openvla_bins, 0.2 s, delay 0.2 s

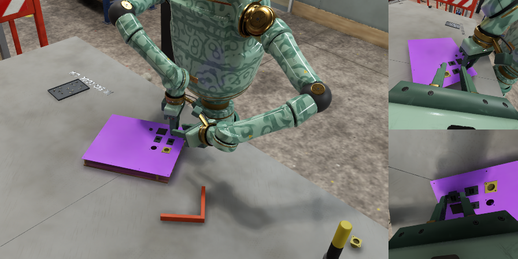R -71 -6 1461, -4 78 63, -24 60 -76, 32. L -44 1 1305, -66 -9 75, 71 -42 57, 32. Base. Camera 972, 4 -78 -63

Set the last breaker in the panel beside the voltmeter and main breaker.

128 129 130 128 128 128 1 128 128 128 128 128 128 76 128 128 128
